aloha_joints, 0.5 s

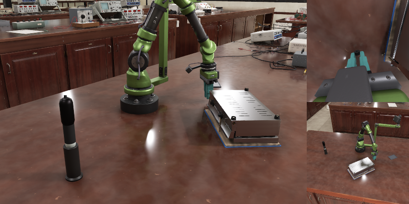R joints -38 18 12 131 -16 31 -1, 213 244 36, 6 7 -100, 76 -65 0, 15. Camera 789 -906 479, -58 74 -35, 79 62 0
[-0.658, 0.312, 0.213, 2.288, -0.280, 0.539, -0.015, 0.16]

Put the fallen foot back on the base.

[-0.625, 0.400, 0.229, 2.047, -0.457, 1.103, -0.356, 0.13]
